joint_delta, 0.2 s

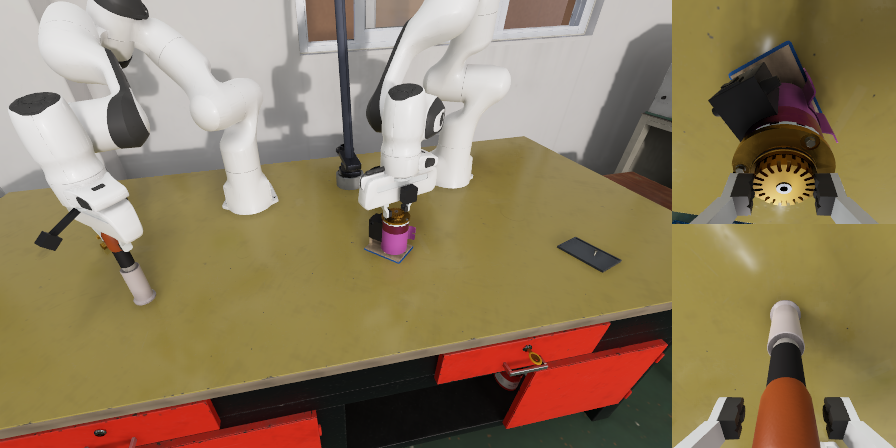R joints -121 51 90 140 -61 62 -129, 448 -592 171, -2 2 -100, -65 -76 0, 52. L joints 34 10 8 141 -3 30 61, 408 32 129, 0 0 -100, -28 96 0, 38. Camera 1067 -222 563, -82 12 -56, 18 98 -4

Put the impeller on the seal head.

L500500500500500500500514
